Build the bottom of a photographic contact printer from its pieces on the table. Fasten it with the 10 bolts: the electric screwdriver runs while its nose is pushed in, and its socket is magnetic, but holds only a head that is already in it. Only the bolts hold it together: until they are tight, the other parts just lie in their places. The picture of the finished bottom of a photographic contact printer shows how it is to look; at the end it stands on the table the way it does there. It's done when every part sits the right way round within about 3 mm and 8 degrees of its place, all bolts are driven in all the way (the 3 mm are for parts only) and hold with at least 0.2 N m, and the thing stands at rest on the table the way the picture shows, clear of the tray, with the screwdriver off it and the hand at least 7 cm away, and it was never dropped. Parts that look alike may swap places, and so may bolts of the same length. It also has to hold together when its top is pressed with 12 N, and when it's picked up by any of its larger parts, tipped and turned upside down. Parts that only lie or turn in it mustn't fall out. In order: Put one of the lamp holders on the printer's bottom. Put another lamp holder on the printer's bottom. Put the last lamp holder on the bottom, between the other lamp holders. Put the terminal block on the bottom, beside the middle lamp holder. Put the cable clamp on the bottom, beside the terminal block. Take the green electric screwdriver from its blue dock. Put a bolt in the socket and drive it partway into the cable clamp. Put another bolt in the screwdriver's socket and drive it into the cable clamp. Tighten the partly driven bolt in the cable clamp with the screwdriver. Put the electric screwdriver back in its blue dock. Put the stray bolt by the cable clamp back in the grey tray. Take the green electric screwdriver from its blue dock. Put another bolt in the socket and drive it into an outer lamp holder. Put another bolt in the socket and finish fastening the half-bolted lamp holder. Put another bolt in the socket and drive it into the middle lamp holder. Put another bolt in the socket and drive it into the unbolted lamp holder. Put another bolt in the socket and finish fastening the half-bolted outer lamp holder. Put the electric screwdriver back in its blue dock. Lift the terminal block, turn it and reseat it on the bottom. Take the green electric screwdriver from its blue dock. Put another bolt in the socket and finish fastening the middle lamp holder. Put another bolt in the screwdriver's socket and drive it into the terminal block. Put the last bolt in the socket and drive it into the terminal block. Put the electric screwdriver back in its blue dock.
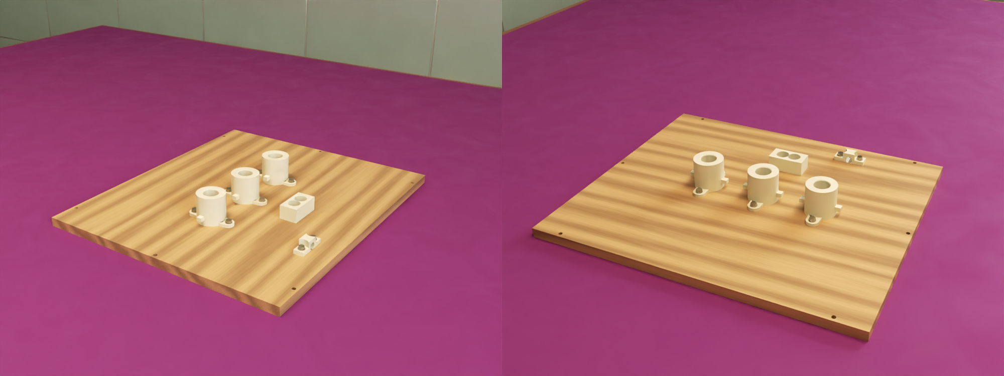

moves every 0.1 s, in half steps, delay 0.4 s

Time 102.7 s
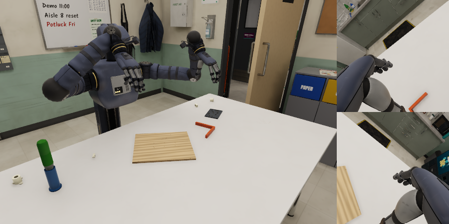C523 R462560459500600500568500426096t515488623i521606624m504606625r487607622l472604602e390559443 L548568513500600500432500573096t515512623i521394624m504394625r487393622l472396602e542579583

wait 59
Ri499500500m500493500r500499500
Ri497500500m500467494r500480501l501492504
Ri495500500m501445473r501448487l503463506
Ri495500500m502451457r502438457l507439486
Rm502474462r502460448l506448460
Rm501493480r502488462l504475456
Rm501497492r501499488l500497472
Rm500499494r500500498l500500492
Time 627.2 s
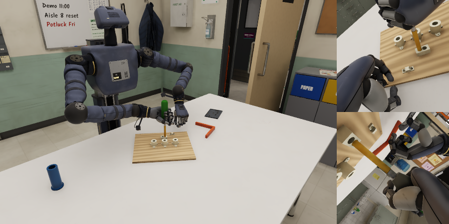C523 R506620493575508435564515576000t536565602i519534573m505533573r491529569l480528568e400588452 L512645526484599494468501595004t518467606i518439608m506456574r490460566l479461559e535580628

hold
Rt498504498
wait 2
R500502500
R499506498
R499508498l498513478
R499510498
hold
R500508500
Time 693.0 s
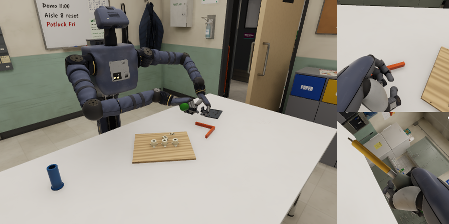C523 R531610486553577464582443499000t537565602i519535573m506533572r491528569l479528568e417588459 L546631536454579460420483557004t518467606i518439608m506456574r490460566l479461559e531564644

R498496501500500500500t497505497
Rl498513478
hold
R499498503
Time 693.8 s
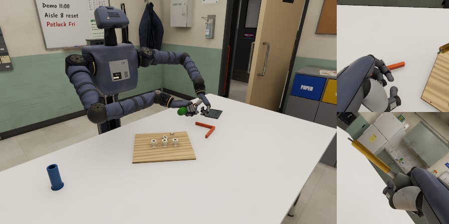C523 R531615490551580469581443485000t537565602i519535573m506533572r491528569l479528568e419595464 L546631536454579460420483557004t518467606i518439608m506456574r490460566l479461559e531564644

Rl499513478
hold
hold
hold
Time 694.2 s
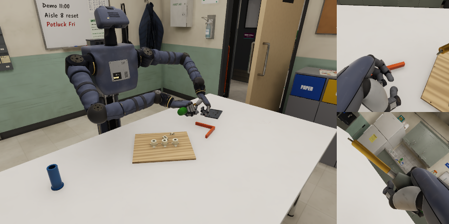C523 R531615490551580469581443485000t537565602i519535573m506533572r491528569l479528568e419595464 L546631536454579460420483557004t518467606i518439608m506456574r490460566l479461559e531564644

hold
hold
hold
hold
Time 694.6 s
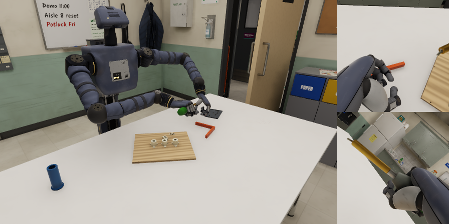C523 R531615490551580469581443485000t537565602i519535573m506533572r491528569l479528568e419595464 L546631536454579460420483557004t518467606i518439608m506456574r490460566l479461559e531564644

hold
hold
hold
hold
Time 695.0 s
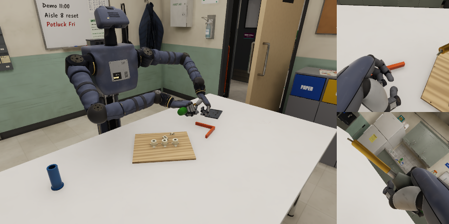C523 R531615490551580469581443485000t537565602i519535573m506533572r491528569l479528568e419595464 L546631536454579460420483557004t518467606i518439608m506456574r490460566l479461559e531564644

hold
hold
hold
Rt498505497m500509483
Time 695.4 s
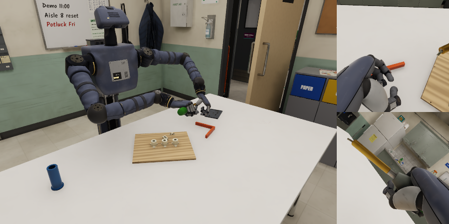C523 R531615490551580469581443485000t537565602i519535573m506533572r491528569l479528568e419595464 L546631536454579460420483557004t518467606i518439608m506456574r490460566l479461559e531564644

hold
hold
hold
Ri503510482
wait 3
Rr499514482
R500502504496502502500
R503510510493502504500
R506522520488506508500
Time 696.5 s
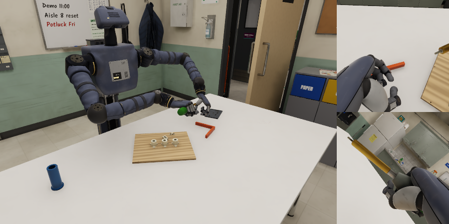C523 R531615490551580469581443485000t537565602i520535573m506533572r491528569l479528568e419595464 L546631536454579460420483557004t518467606i518439608m506456574r490460566l479461559e531564644

R508534528480510510500
R509538538477510512500 L501500502
R510534537479508511500m499510484
R512526532486506507500
R510516524491504505500r498514481e525500526
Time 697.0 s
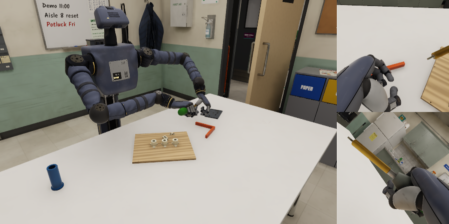C523 R532617491548580464582444486000t537565602i520535573m506533572r492529569l479528568e421596467 L546631536454579460420483557004t518467606i518439608m506456574r490460566l479461559e531564644

R507508519t497504497
R506504515
R504504512i502511482
R505500509
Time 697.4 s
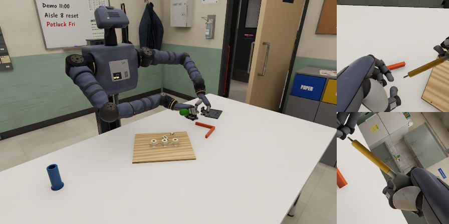C523 R534625498540576450585448489000t537565602i520535573m505533572r492529569l479528568e429598476 L546631536454579460420483557004t518467606i518439608m506456574r490460566l479461559e531564644

Rt497504498
R499498503
R498498501m500509484
hold
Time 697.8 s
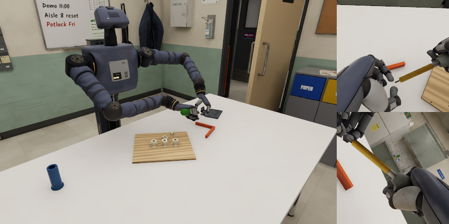C523 R536627502539576448585448489000t537566601i520534573m505533572r491528569l479528568e432599479 L546631536454579460420483557004t518467606i518439608m506456574r490460566l479461559e531564644

hold
hold
Rt497504499
hold
Rr498514482
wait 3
Rt497505497
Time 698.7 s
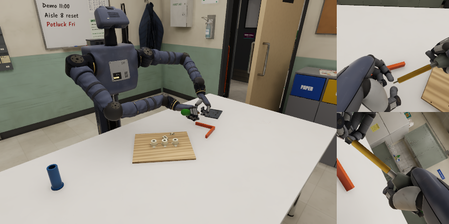C523 R536627502540576448585448489000t536565602i519535573m505533572r491528569l479528568e432599480 L546631536454579460420483557004t518467606i518439608m506456574r490460566l479461559e531564644

hold
hold
hold
hold
hold
hold
Rm500510484
hold
Rr499514481
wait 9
Rt498505497
